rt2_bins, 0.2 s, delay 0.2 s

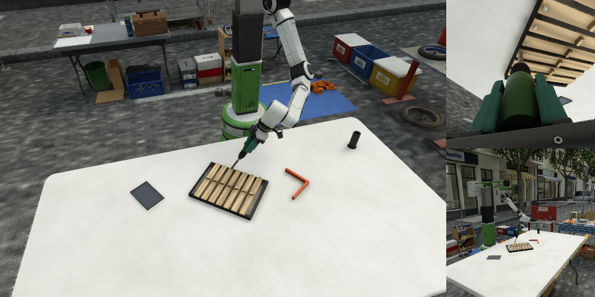R 795 -276 168, -9 -49 -87, 98 -18 0, 37. Base. Camera 1681 -600 1032, -71 16 -68, 25 97 -3

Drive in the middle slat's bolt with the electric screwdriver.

0 129 120 140 144 127 128 255 128 128 128
